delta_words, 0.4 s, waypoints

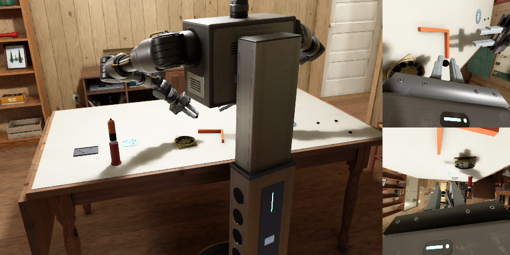R 129 595 1655, -86 51 -3, 20 29 -94, 26. L 1 615 1612, 73 67 12, 68 -69 -26, 17. Base. Camera 1509, -1 39 92, 100 3 0

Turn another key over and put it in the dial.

R right 17 down 7 away 11 tipaway 6 ccw 5 tipright 31 L left 43 down 38 near 40 tipaway 5 cw 14 tipleft 27 close 6 B500500500
